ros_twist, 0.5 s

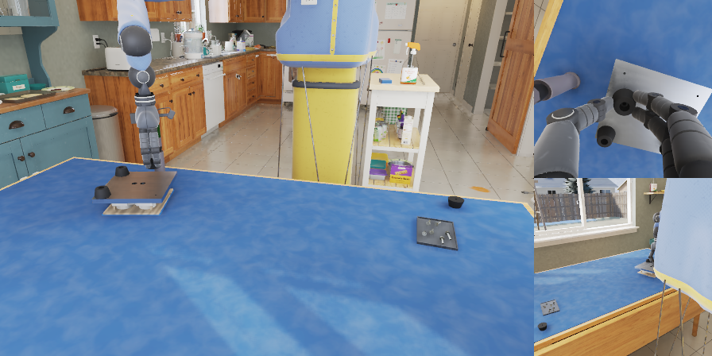R 767 -451 118, 0 0 -100, 87 49 0, 29, tips 0 -26 176, 15 26 178, -15 26 178. Base. Camera 1787 208 522, -89 -24 -38, -26 97 0

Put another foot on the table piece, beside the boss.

twist: {linear: {x: -0.001, y: -0.001, z: -0.007}, angular: {x: 0.00, y: 0.00, z: 0.00}}
gripper: {position: 0.015}
thumb: {thumb_x: 0.000, thumb_y: 0.000, thumb_z: 0.000}
index: {index_x: 0.000, index_y: 0.000, index_z: 0.000}
middle: {middle_x: 0.000, middle_y: 0.000, middle_z: 0.000}
cmd_vel: {linear: {x: 0.000, y: 0.000}, angular: {z: 0.000}}
